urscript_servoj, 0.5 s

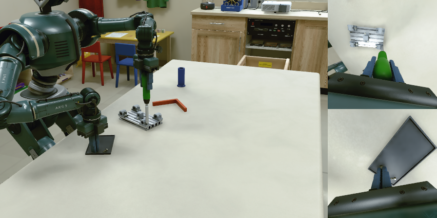R joints 37 56 -56 117 61 -91 68, 369 -248 15, 0 0 -100, 27 96 0, 3. L joints 96 10 -91 79 96 -91 -51, 481 -8 203, -1 0 -100, 87 -50 -1, 36. Torso joints 355. Base. Camera 1052 -1245 682, -34 85 -39, 93 37 -1
servoj([0.6458, 0.9742, -0.9744, 2.0473, 1.0568, -1.5909, 1.1892]) # right
rq_move(248) # right
servoj([1.6778, 0.1801, -1.5877, 1.3847, 1.6810, -1.5905, -0.8858]) # left
rq_move(171) # left
set_torso([0.355])
set_base([0.000, 0.000, 0.0000])

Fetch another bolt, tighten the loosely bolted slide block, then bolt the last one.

servoj([0.7122, 0.9614, -0.8905, 2.0916, 1.2011, -1.6952, 1.3067]) # right
rq_move(255) # right
servoj([1.6682, 0.1799, -1.5912, 1.3828, 1.6753, -1.5842, -0.8881]) # left
rq_move(194) # left
